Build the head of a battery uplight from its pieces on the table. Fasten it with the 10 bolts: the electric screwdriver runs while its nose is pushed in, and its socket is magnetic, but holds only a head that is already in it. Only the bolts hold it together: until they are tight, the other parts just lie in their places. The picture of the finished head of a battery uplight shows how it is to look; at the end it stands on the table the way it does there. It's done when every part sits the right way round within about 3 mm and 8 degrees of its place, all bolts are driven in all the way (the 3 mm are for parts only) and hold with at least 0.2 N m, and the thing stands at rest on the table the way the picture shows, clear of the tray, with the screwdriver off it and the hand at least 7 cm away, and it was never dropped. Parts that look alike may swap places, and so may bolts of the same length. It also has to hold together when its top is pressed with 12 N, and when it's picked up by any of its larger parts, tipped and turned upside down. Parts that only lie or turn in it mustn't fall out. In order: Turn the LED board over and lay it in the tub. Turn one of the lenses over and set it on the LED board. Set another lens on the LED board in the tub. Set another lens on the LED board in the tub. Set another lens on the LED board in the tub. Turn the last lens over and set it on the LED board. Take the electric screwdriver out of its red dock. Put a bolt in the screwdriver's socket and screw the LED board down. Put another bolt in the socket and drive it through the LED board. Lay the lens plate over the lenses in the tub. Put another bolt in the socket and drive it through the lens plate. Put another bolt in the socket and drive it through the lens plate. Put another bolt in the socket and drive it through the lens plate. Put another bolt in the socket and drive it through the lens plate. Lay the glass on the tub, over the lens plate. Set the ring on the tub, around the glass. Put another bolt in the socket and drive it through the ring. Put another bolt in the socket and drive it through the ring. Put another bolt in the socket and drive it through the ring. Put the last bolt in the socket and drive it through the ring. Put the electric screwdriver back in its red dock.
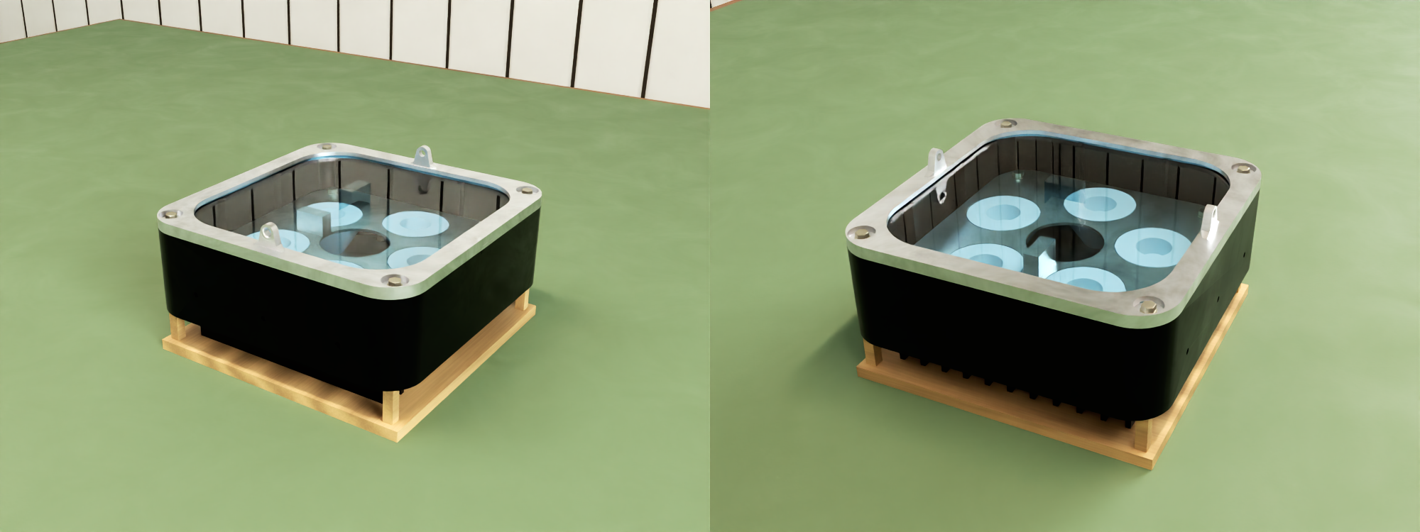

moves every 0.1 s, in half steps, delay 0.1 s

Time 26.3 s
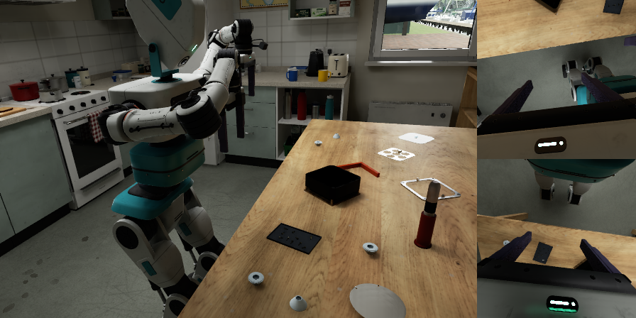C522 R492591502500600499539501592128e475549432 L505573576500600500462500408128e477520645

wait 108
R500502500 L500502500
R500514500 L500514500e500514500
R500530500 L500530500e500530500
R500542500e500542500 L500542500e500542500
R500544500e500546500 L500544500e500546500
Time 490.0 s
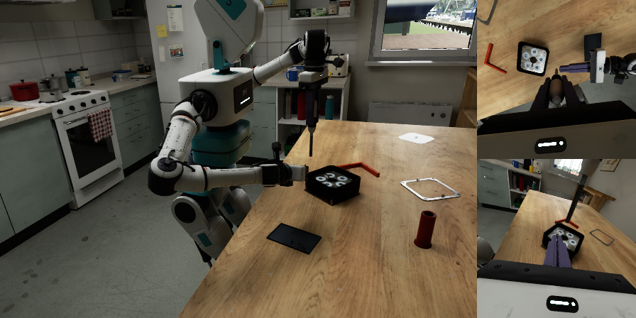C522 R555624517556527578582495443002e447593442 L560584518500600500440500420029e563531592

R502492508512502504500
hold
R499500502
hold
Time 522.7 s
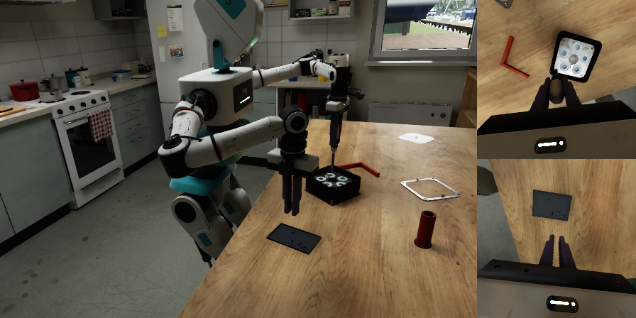C522 R531624444499600501580501439012e459576437 L592618556498600500440499420029e579550630

hold
L502510501
hold
hold
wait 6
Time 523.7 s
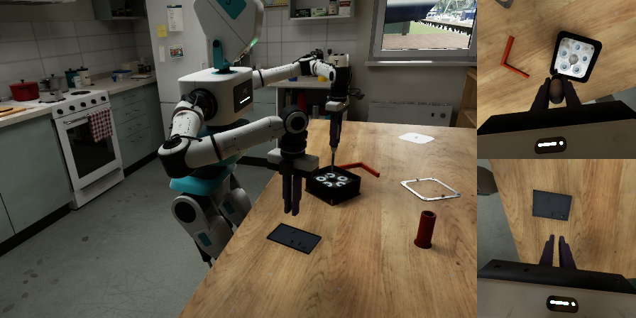C522 R531624444499600501580501439012e459576437 L592618556499600500440499420029e579550630

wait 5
L502506501
L503502499
L503498499
L501498498
L503502499
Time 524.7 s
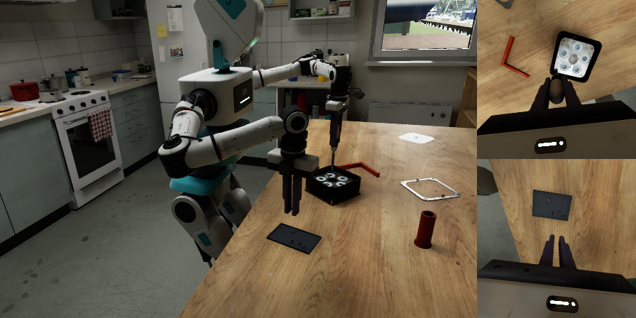C522 R532624444499600501580501439012e459576437 L592617556499600500440499420029e579550629

L503506499
L503508499
L503510499
L503510499
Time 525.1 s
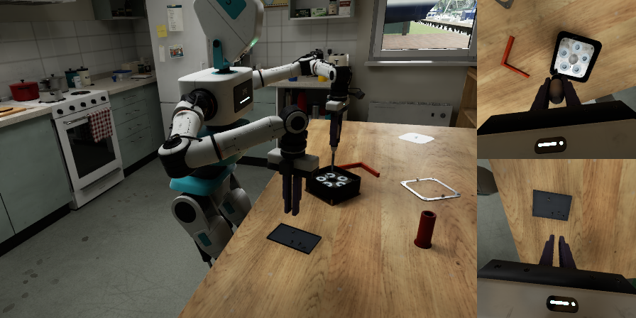C522 R532623444499600501580501439012e459576437 L592618556498600500440499420029e579550629

hold
L502508496
L504508497
L504508500
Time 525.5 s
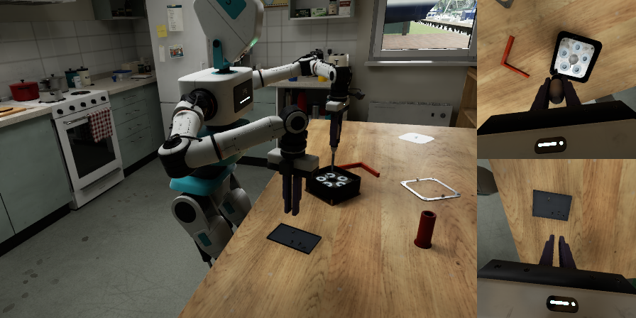C522 R531624444499600501580501439012e459576437 L592618555499600501440500420029e579550629

L504508502
L501508503
L504510502
hold
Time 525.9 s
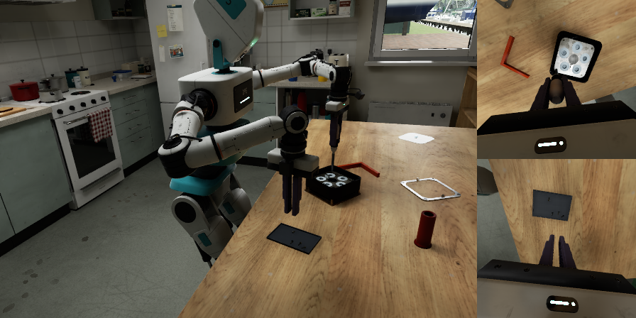C522 R531624444499600501580501439012e459576437 L592618556499600500440499420029e579550630

hold
L502510501
L503510499
hold
hold
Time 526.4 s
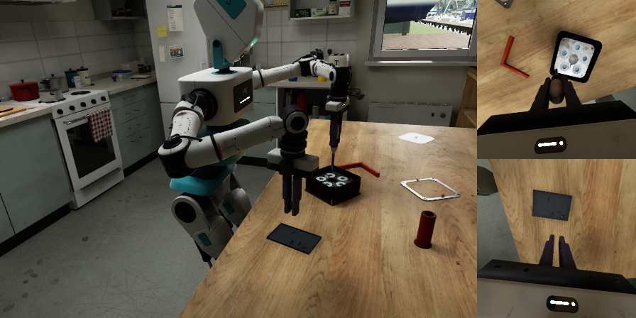C522 R531624444499600501580501439012e459576437 L592618556498600500440499420029e579550630

hold
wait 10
L504506502
L504504502
L503498499
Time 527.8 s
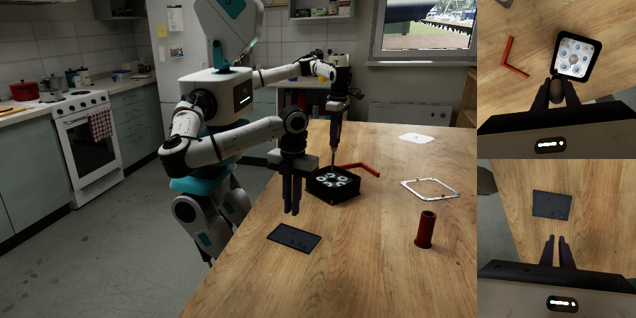C522 R531624444499600501580501439012e459576437 L592618556498600500440499420029e579550630

L503494499
L504488497
L505482498
L504476497
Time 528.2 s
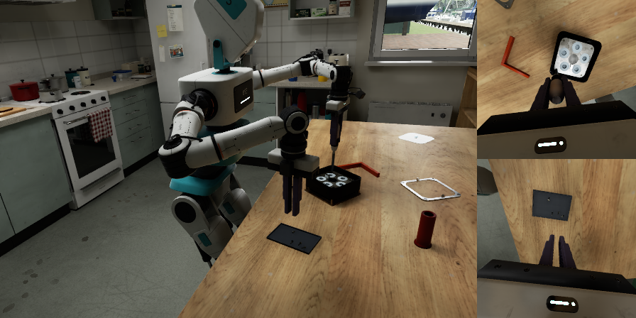C522 R532624444499600501580502439012e459576437 L593616555498600500440499420029e579549629

L500480496
L502490496
L501494498
Le497492501
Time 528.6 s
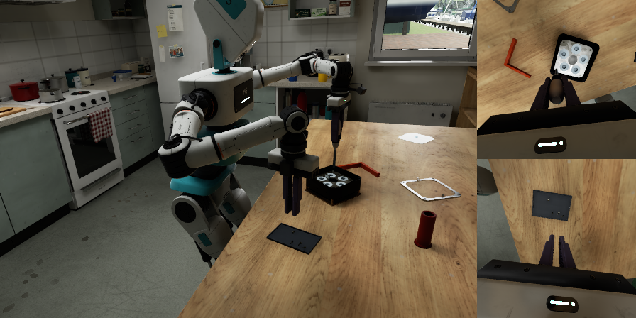C522 R532624444499600501580501439012e459576437 L593613555499600500440500420029e578548629

hold
hold
hold
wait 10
L499504502
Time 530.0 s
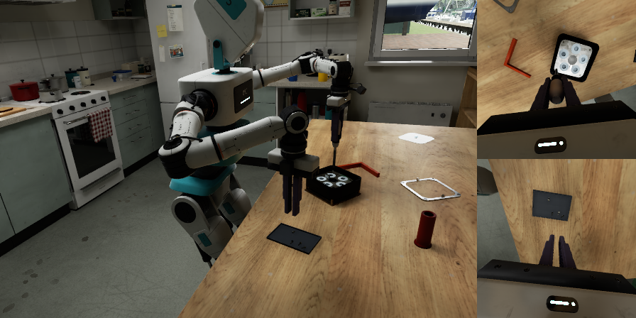C522 R532624444499600501580501439012e459577437 L593613555499600500440500420029e578547629

L495510504
L495514504
L499512502
L501510498
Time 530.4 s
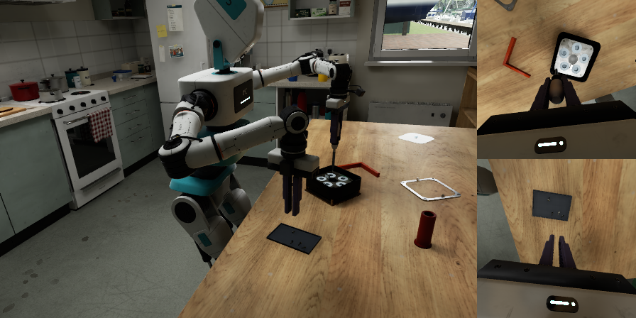C522 R532624444499600501580501439012e459577437 L592616555499600500440500420029e578549630

L503508499
L500508500
L500510500
L500510500
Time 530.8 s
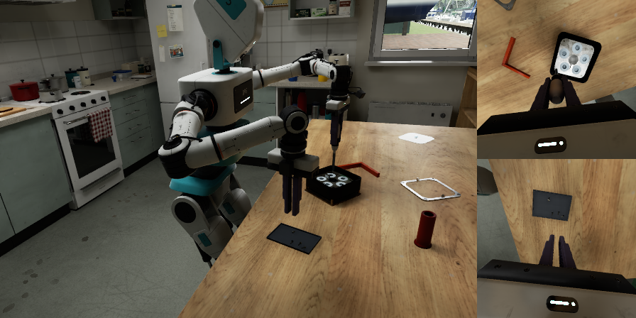C522 R532624444499600501580501439012e459576437 L592617555499600500440500420029e579549629

L502510501
hold
L500508500
hold
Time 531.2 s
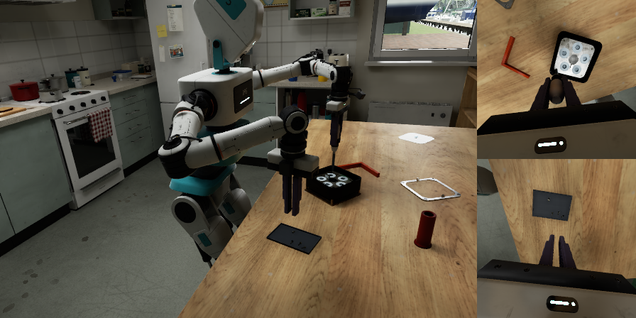C522 R531624444499600501580501439012e459577437 L592618555499600501441500420029e579550629

L503506499
hold
L502508501
hold
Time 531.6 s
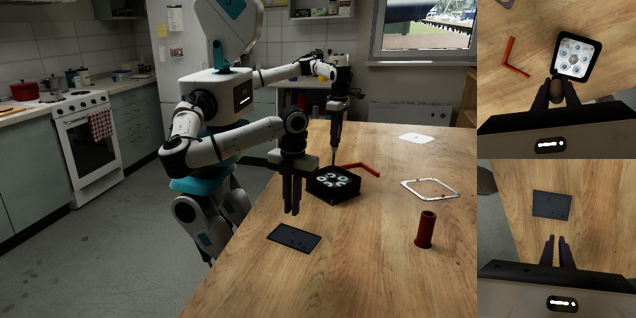C522 R531624444499600501580501439012e459577437 L592618555499600500440500420029e579550629

hold
hold
hold
hold
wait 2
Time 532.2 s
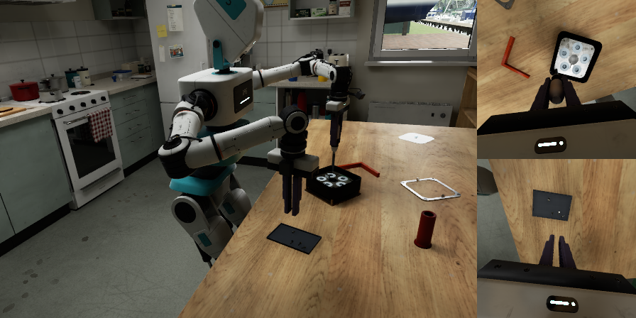C522 R531624444499600501580501439012e459577437 L592618555499600500440499420029e579550629

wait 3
L502504501
L502498501
hold
L503502499
L503506499
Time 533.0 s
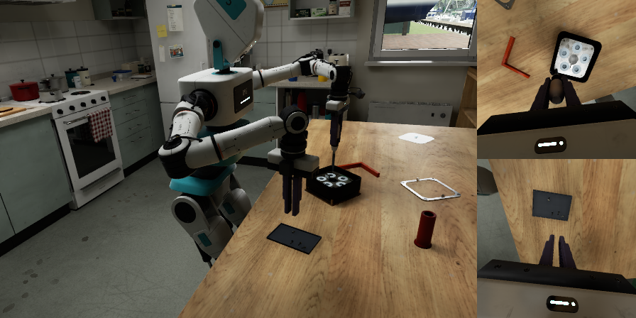C522 R532624444499600501580501439012e459577437 L592617556499600500440499420029e579550630

L502508501
L502508501
L502508501
L503508499
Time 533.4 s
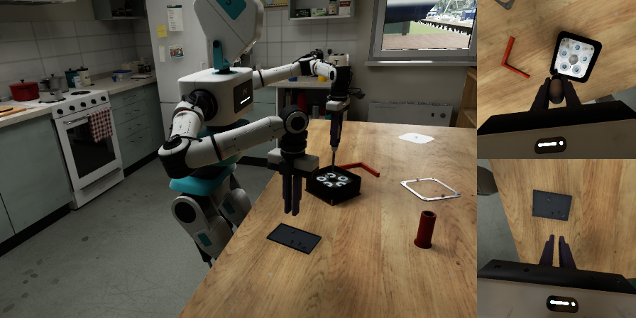C522 R532624444499600501580501439012e459577437 L592618556499600500440499420029e579550630

L501508498
L503508499
hold
L504508502
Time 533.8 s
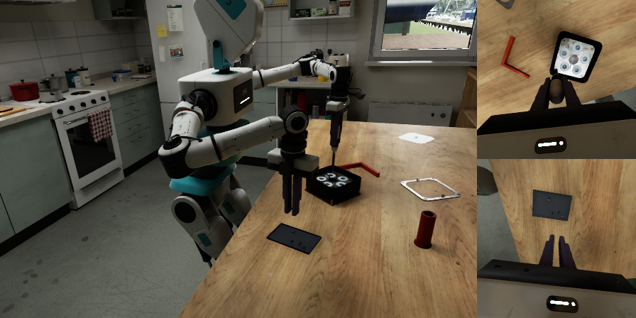C522 R531624444499600501580501439012e459577437 L592618555499600500440499420029e579550629

L501510503
hold
L503510504
L504510502
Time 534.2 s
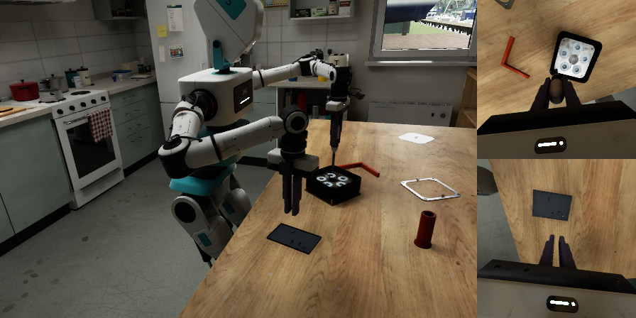C522 R531624444499600501580501439012e459577437 L592618556499600500440499420029e579550630

L502510501
hold
L502510501
hold
